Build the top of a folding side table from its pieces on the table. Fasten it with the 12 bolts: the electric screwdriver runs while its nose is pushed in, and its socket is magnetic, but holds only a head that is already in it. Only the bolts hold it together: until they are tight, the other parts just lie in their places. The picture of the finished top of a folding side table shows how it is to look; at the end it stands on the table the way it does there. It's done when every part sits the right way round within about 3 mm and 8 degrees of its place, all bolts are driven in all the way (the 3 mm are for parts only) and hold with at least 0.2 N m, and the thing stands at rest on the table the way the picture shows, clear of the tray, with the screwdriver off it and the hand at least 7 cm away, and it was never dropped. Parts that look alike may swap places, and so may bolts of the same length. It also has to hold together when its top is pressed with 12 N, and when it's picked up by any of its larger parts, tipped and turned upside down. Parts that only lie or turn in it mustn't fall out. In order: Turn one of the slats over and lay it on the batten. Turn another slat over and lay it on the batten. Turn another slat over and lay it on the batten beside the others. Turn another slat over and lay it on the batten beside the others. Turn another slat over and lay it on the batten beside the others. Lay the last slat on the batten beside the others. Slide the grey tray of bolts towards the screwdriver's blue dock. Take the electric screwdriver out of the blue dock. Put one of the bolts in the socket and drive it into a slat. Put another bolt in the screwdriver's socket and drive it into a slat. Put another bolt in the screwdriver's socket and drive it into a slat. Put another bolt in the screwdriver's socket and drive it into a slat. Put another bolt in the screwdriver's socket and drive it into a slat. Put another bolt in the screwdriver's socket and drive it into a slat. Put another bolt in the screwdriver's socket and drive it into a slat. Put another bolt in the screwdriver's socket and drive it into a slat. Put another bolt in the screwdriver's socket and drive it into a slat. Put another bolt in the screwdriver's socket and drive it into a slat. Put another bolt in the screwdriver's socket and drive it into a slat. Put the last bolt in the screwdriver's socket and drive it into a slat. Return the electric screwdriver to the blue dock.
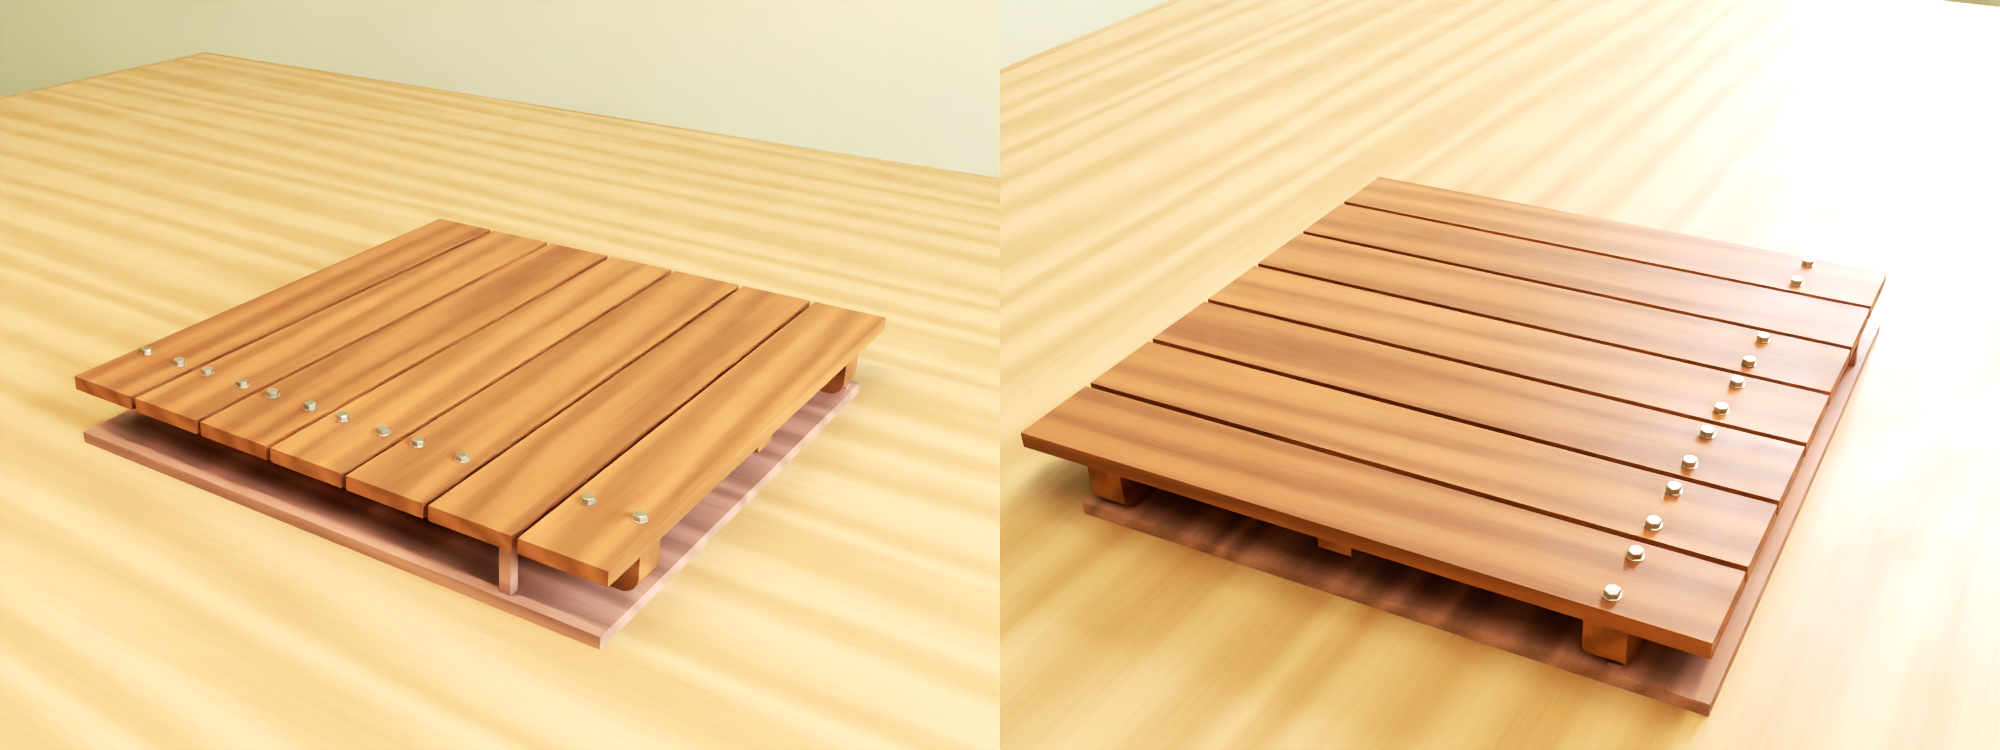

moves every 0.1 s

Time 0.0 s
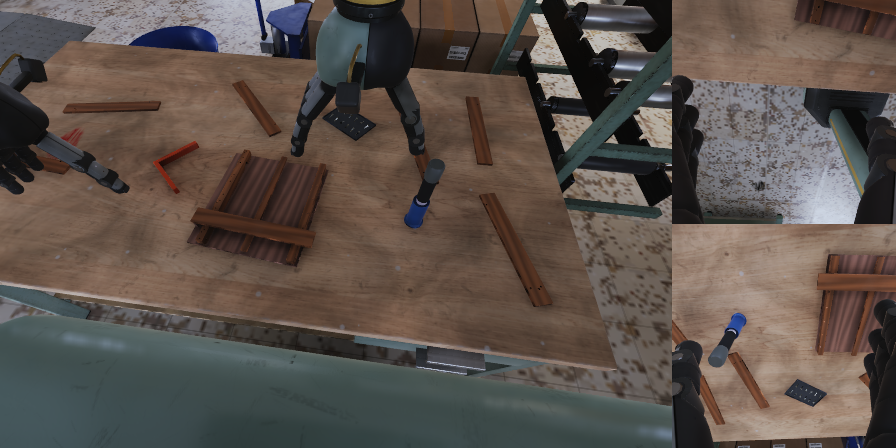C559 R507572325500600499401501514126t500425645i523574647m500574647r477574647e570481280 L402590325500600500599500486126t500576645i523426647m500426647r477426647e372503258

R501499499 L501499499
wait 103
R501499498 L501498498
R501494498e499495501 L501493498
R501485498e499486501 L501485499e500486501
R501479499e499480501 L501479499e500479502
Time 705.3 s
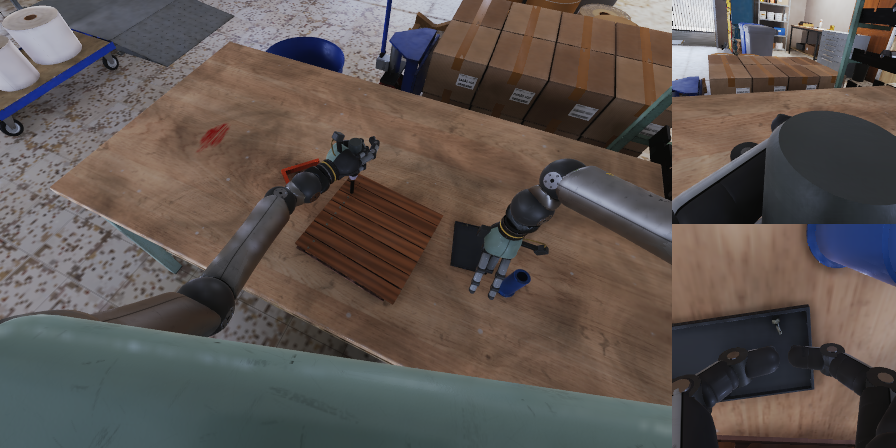C559 R599689336498600495466495406005t500488629i523603629m500510631r477603629e625585278 L525648406574497567567498426000t500500638i523531553m500517578r477534548e444631288

L498505498t500486493i498459467m502473440r502454471
Lt500485493i498459467m502474441r502454471
Lt500487494i498459467m502474441r502454471
Li498459467m502472443r502454471
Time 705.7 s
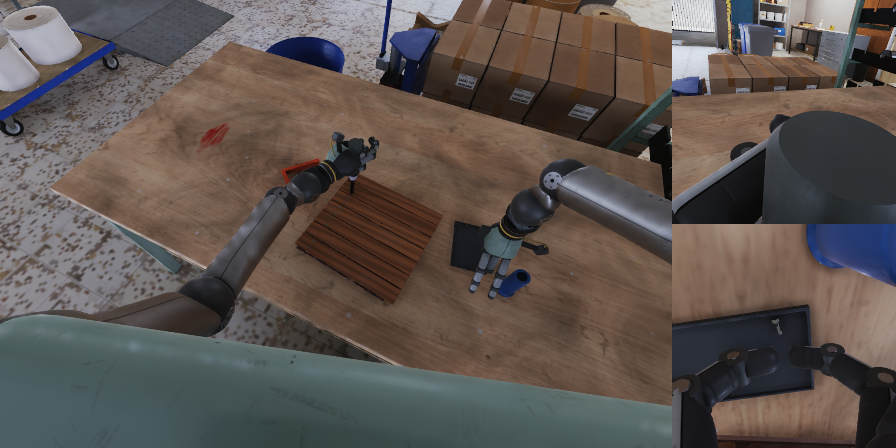C559 R599689336498600495466495406005t500488629i523603629m500510631r477603629e625585278 L525649406574497567567498426000t500499638i523531553m500517578r477534548e444631289

Lt500486494i498459467m502472440r502454471
Li498459467m502472440r502454471
Lt500485493i498459467m502471443r502454471
Li498459467m502471442r502454471
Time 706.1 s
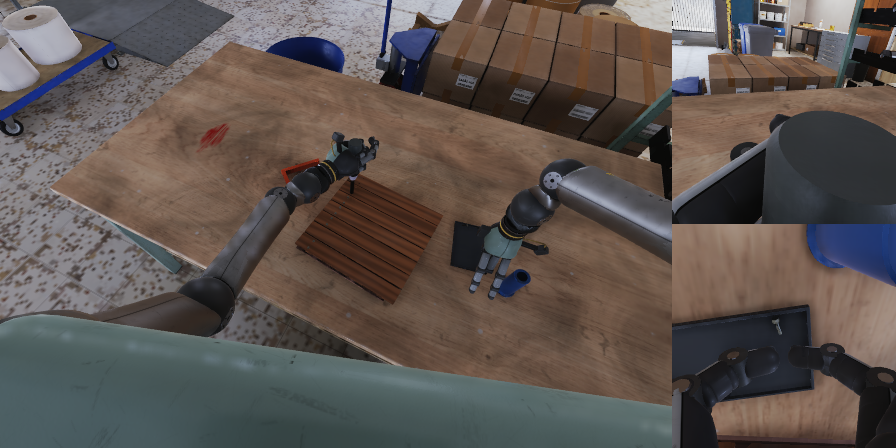C559 R599689336498600495466495406005t500488629i523603629m500510631r477603629e625585278 L525649406574497567567498426000t500499638i523531553m500517578r477534548e444631288

Lt500484492i498459467m502473440r502454471
L498505499t500492497i498459467m502471443r502454471
Lt500496498i498459467m502471442r502454471
Lt500497499i498459467m502473440r502454471
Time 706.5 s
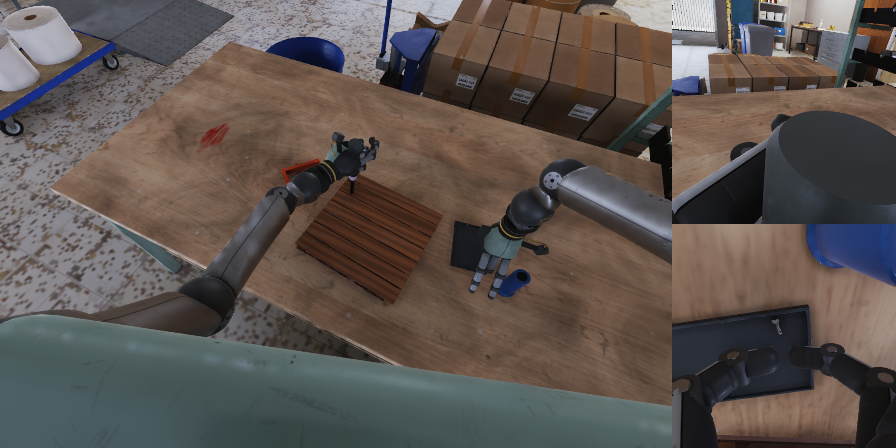C559 R599689336498600495466495406005t500488629i523603629m500510631r477603629e625585278 L525649406574497567567497426000t500501638i523531553m500517578r477534548e444631289

Lt500493497i498459467m502471443r502454471
Lt500491496i498459467m502472443r502454471
Lt500489496i498459467m502472443r502454471
Lt500488495i498459467m502472440r502454471
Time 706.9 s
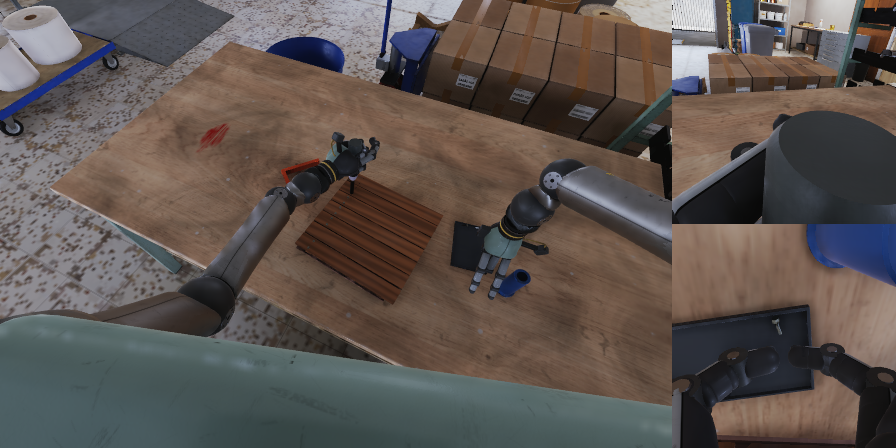C559 R599689336498600495466495406005t500488629i523603629m500510631r477603629e625585278 L525649406574497567567497426000t500501638i523531553m500517578r477534548e444631289

Lt500488495i498459467m502472440r502454471
Lt500487494i498459467m502474441r502454471
L499505498t500486494i498459467m502470442r502454471
R500501499 Li498459467m502471442r502454471
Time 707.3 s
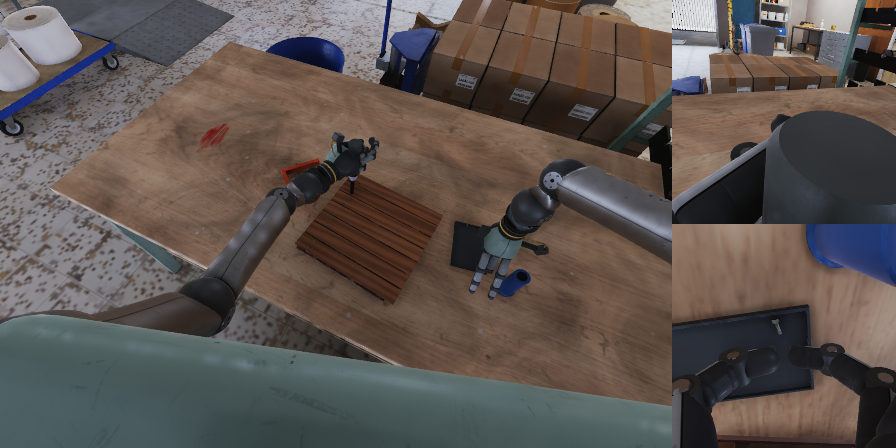C559 R599689336498600495466495406005t500488629i523603629m500510631r477603629e625585278 L525649406574497567567498426000t500499638i523531553m500517578r477534548e444631289

R500503499500499500500 L498504498t500486494i498459467m502471442r502454471
R501504499 Lt500485493i498459467m502472443r502454471
R501504499500499500500 Lt500487494i498459467m502473443r502454471
R501505499 Lt500487494i498459467m502474441r502454471
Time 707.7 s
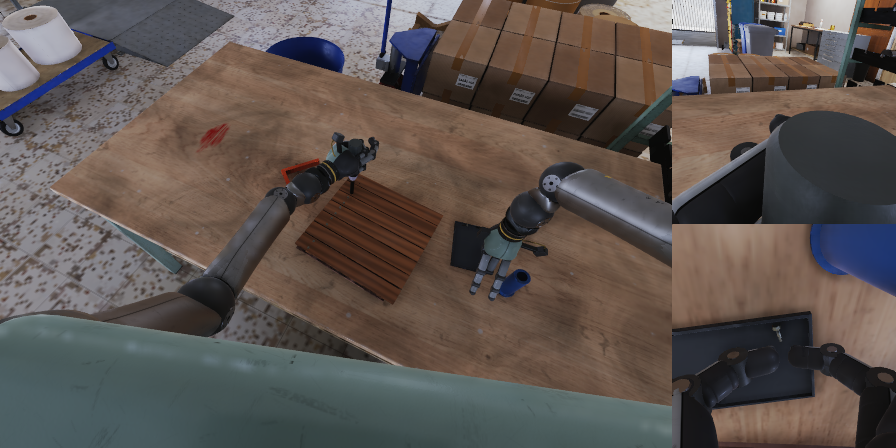C559 R600691336498600495468495405005t500488629i523603629m500510631r477603629e625586278 L525649406574497567567498426000t500499638i523531553m500517578r477534548e444631289

R500505500 Lt500486493i498459467m502472443r502454471
R500504500 Li498459467m502473443r502454471
R500504499500499499500 Lt500485493i498459467m502474441r502454471
R501505499 Li498459467m502472443r502454471
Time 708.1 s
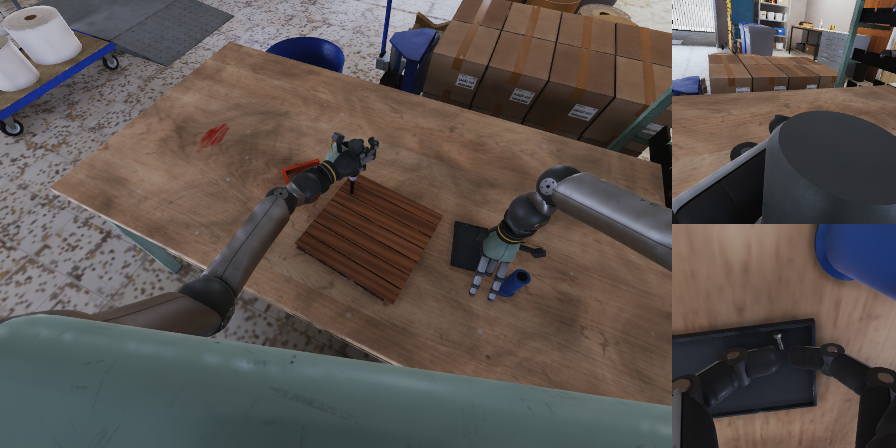C559 R600693336498600495468495405005t500488629i523603629m500510631r477603629e624587279 L525649406574497567567498426000t500498637i523531553m500517578r477534548e444631289

R500505499 Lt500484493i498459467m502473443r502454471
R499504499 Lt500486493i498459467m502474441r502454471
R499503500 Lt500494497i498459467m502472443r502454471
R499502500 Lt500496498i498459467m502472443r502454471
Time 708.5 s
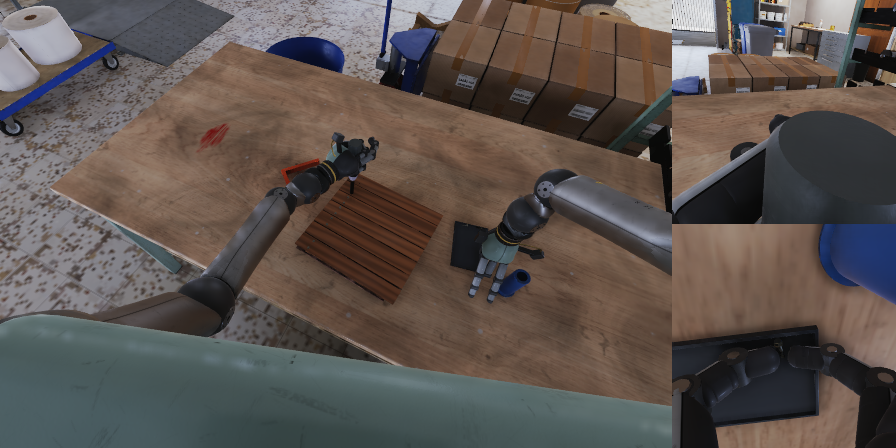C559 R600696336498600495469495405005t500488629i523603629m500510631r477603629e624588279 L525649406574497567567498426000t500499638i523531553m500517578r477534548e444631289

Lt500497499i498459467m502473443r502454471
R499501499 Li498459467m502470442r502454471
Lt500494498i498459467m502471442r502454471
R499501499 Lt500492497i498459467m502472443r502454471
R499499499 Lt500491497i498459467m502472443r502454471
Lt500490496i498459467m502470442r502454471
Lt500489496i498459467m502471443r502454471
Lt500488495i498459467m502472443r502454471
Lt500488495i498459467m502472443r502454471
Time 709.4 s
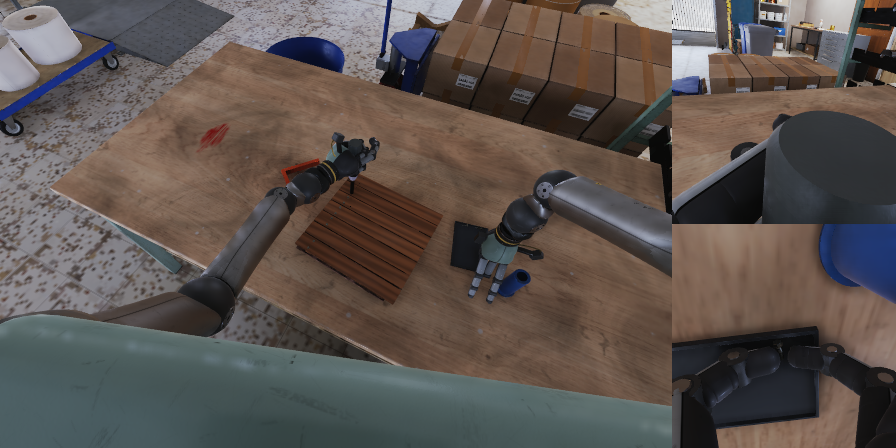C559 R600696336498600495469495405005t500488629i523603629m500510631r477603629e624588279 L525649406574497567567498426000t500501638i523531553m500517578r477534548e444631289

Lt500487495i498459467m502472440r502454471
Lt500486494i498459467m502471443r502454471
Rt500500501 Li498459467m502472443r502454471
R499500500 Lt500485493i498459467m502473443r502454471
R499501500 Lt500484492i498459467m502473440r502454471
R499502499 Li498459467m502471443r502454471
R499501499t500501501m500499500 Lt500483492i498459467m502471442r502454471
Rt500504501m500495500 L499505499t500485493i498459467m502473440r502454471
Lt500494497i498459467m502471443r502454471
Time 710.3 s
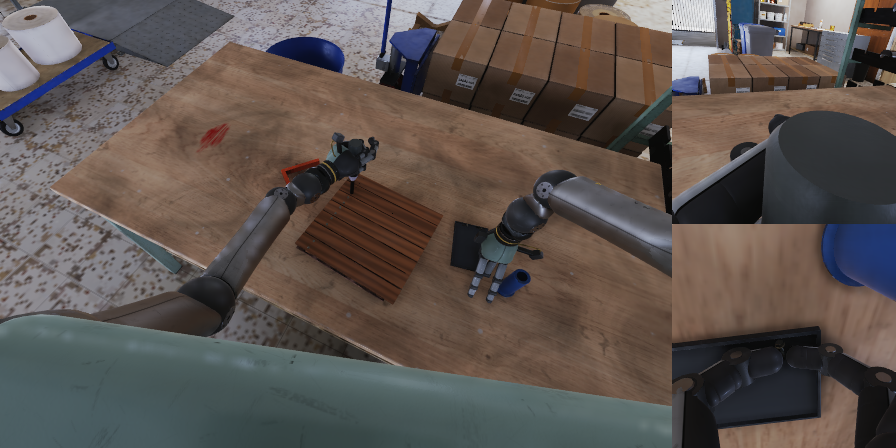C559 R600696336498600495468495405000t500491628i523603629m500508631r477603629e624588279 L525649406574497567567498426000t500498638i523531553m500517578r477534548e444631289

R499500498t500504501m500495500 Lt500496498i498459467m502471443r502454471
R499498498t500499500m500498499 Lt500497499i498459467m502471442r502454471
R499501499t500501498i500497503m500496497r500497503 Lt500493497i498459467m502472440r502454471
Rt500502497i500494505m500495496r500494505 Lt500491497i498459467m502473441r502454471
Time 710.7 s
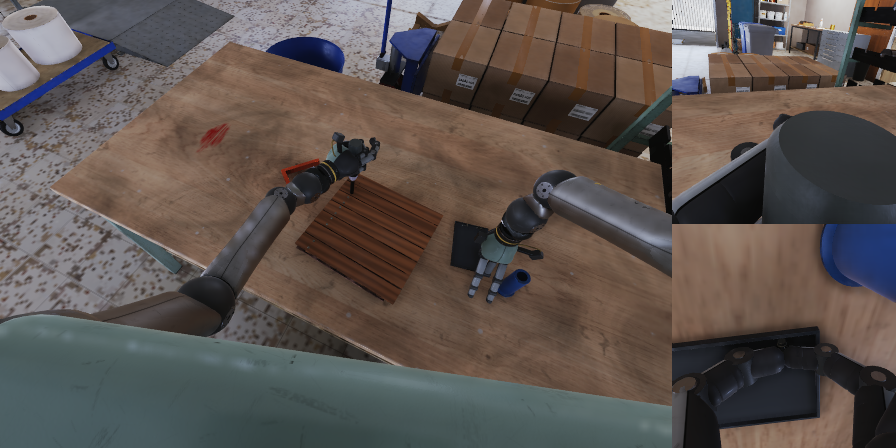C559 R600696336498600495469495405000t500492628i523602630m500506630r477602630e624588279 L525649406574497567567498426000t500501638i523531553m500517578r477534548e444631289

R499500499t500503498m500494497 Lt500490496i498459467m502474441r502454471
Ri500494505r500494505 Lt500489496i498459467m502471442r502454471
Ri500494505r500494505 Lt500488495i498459467m502471442r502454471
Ri500493505r500493505 Lt500487495i498459467m502472442r502454471
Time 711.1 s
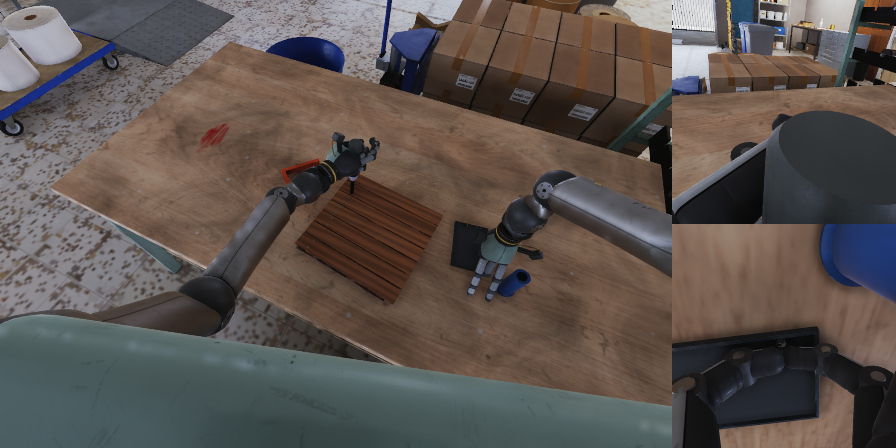C559 R600696336498600495469495405000t500491628i523596635m500506630r477596635e624588279 L525649406574497567567498426000t500501638i523531553m500517578r477534548e444631289

Ri500493505r500493505 Lt500486494i498459467m502472443r502454471
Rr500494504 Lt500486494i498459467m502470442r502454471
Ri500495503r500493504 Lt500486493i498459467m502471442r502454471
Rr500495503 Lt500485493i498459467m502472443r502454471
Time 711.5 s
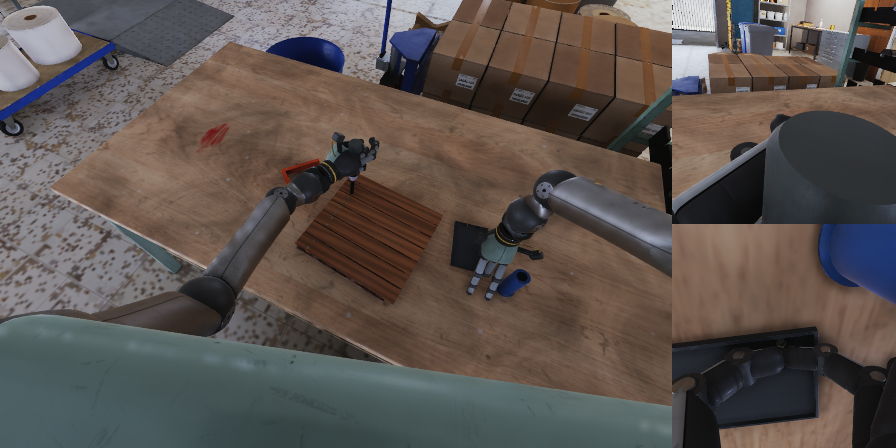C559 R600696335498600495469495405000t500491628i523590639m500506630r477589639e624588279 L525649406574497567567498426000t500499638i523531553m500517578r477534548e444631289

Rr500495503 Lt500487494i498459467m502473443r502454471
R500500501501500500500i500495503r500494503 Lt500487494i498459467m502474441r502454471
Rt500504498 Lt500486494i498459467m502472443r502454471
Li498459467m502473443r502454471
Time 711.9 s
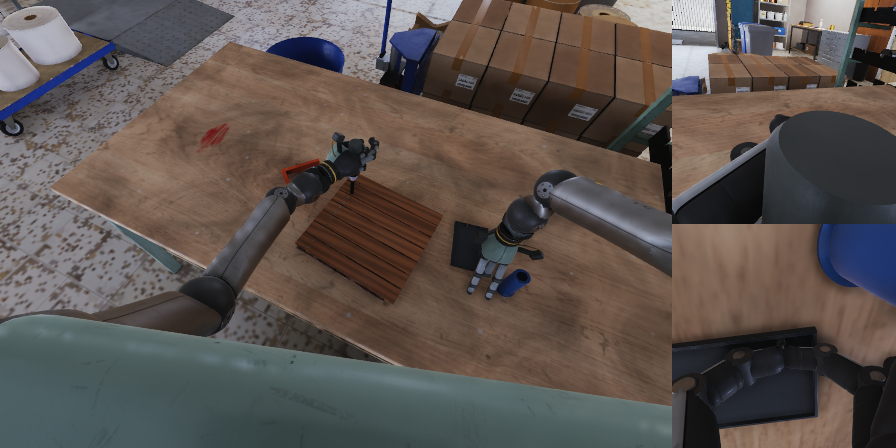C559 R600696335498600495469494405000t500491628i523588640m500506630r477587641e624588279 L525649406574497567567498426000t500499638i523531553m500517578r477534548e444631289

Rr500493503 Lt500485493i498459467m502474441r502454471
Rr500493504 Li498459467m502472443r502454471
Li498459467m502473443r502454471
Rr500493504 Lt500493497i498459467m502474441r502454471
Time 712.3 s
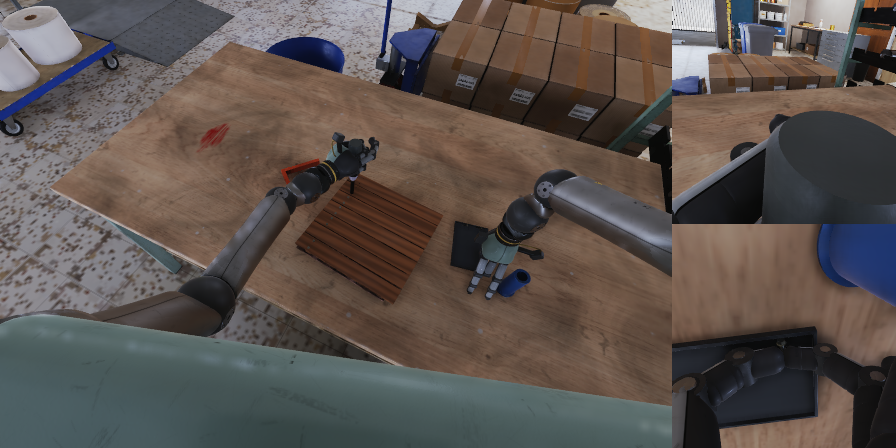C559 R600696336498600494469494405000t500492628i523587641m500506630r477586641e624588279 L525649406574497567567498426000t500499638i523531553m500517578r477534548e444631289

R499499501r500494503 L498504498t500496498i498459467m502472443r502454471
R499495501 L498502498i498459467m502473443r502454471
R500488501t500503499i500498501m500496498r500496502 L498500498t500492497i498459467m502470442r502454471
R500480500i500500499r500499500 L498497498t500490496i498459467m502471442r502454471
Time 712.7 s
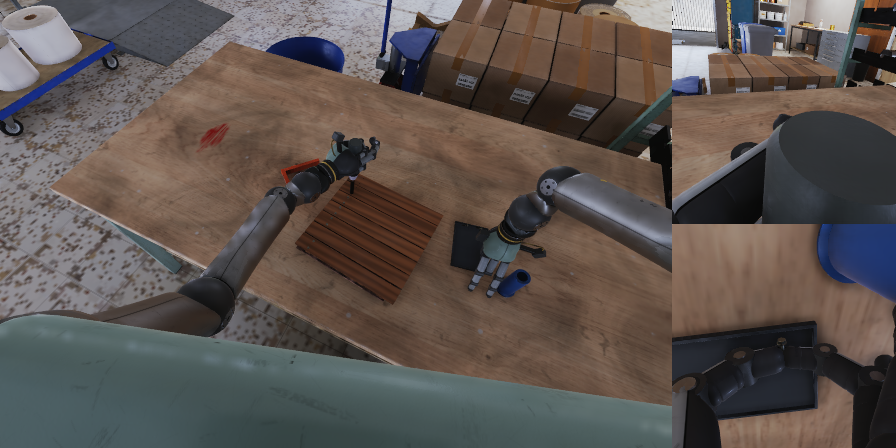C559 R600694336498600495469495405000t500492628i523585642m500506630r477581644e624587278 L525649406574497567567498426000t500501638i523531553m500517578r477534548e444631288

R497474500502505502500t500503498i500500499 L498492498t500489496i498459467m502472443r502454471
R492471502503514505500i500498501m500495497r500499500 L498487498t500488495i498459467m502472443r502454471
R488474503504524509500i500495503r500498501 L500479497t500488495i498459467m502470443r502454471
R485482504504532513500i500496502m500496498r500499501 L502478495t500487494i498459467m502471442r502454471
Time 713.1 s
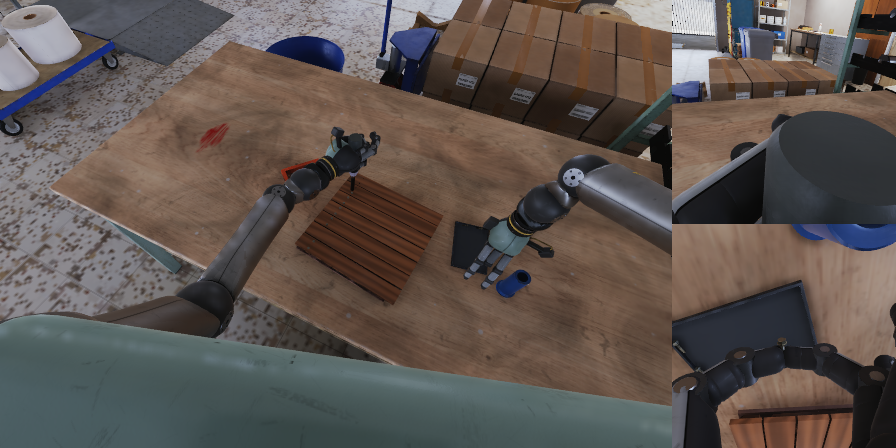C559 R597683336490600500451496413000t500492629i523583643m500506630r477581643e629583273 L525644405574496567567498426000t500500638i523531553m500517578r477534548e443632286

R483487506503536515500i500499500r500501500 L506478493t500487494i498459467m502472443r502454471
R483490508502536517500i500502499r500503499 L510479490500500500500t500486494i498459467m502474441r502454471
R483490508500536518500i500504498r500503498 L513481487t500486494i498459467m502471442r502454471
R483490507498535519500 L515483485t500485493i498459467m502473440r502454471
